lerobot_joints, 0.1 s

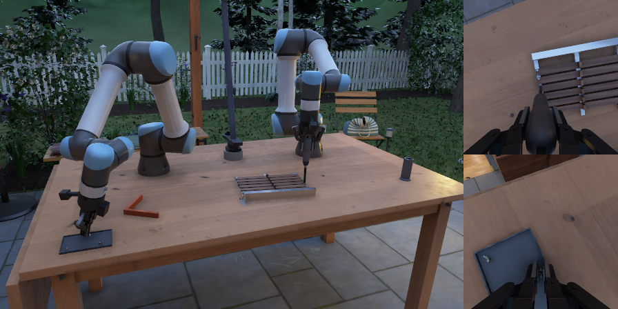R joints -33 30 104 130 111 84, 576 -693 32, -24 -25 -94, -88 46 10, 8. L joints 16 -5 119 116 90 -4, 435 173 186, 2 -1 -100, -33 -94 0, 34. Camera 1639 -570 612, -90 31 -32, 32 95 1
{"right_j1.pos": -33.0, "right_j2.pos": 29.6, "right_j3.pos": 103.7, "right_j4.pos": 129.5, "right_j5.pos": 110.6, "right_j6.pos": 84.0, "right_grip.pos": 10, "left_j1.pos": 15.7, "left_j2.pos": -4.6, "left_j3.pos": 119.2, "left_j4.pos": 116.2, "left_j5.pos": 89.6, "left_j6.pos": -3.8, "left_grip.pos": 40}

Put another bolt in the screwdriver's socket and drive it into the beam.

{"right_j1.pos": -32.9, "right_j2.pos": 29.8, "right_j3.pos": 103.7, "right_j4.pos": 129.8, "right_j5.pos": 110.5, "right_j6.pos": 84.0, "right_grip.pos": 11, "left_j1.pos": 15.9, "left_j2.pos": -4.4, "left_j3.pos": 119.7, "left_j4.pos": 117.0, "left_j5.pos": 89.8, "left_j6.pos": -3.7, "left_grip.pos": 29}
